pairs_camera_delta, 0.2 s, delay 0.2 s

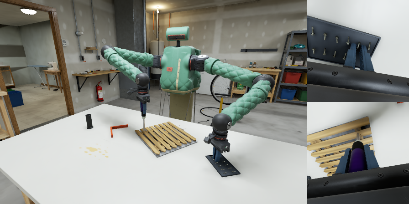R -67 61 990, 1 95 31, -45 -27 85, 29. L 331 297 785, 0 95 31, -24 -30 92, 10. Base. Camera 539, 0 -95 -31

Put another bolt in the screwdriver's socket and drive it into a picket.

R: position x=+0 y=-2 z=-1 rotation rx=+0.1 ry=+0.0 rz=+0.1 grip=-10 | L: position x=+0 y=+0 z=+0
